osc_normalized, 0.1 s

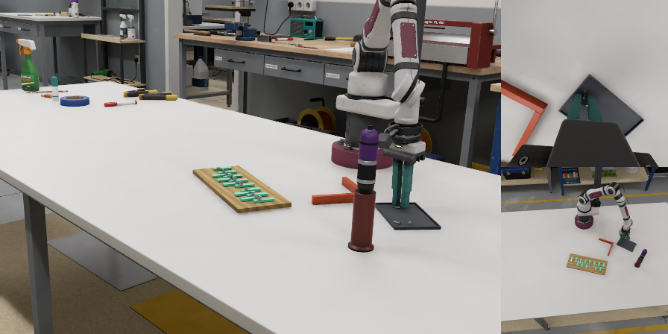R 243 300 779, -5 0 -100, 3 100 0, 11. Camera 1346 1030 1213, -64 -71 -27, -75 66 2

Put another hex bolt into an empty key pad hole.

[0.001, -0.003, -0.006, 0.001, 0.053, 0.000, 0.72]
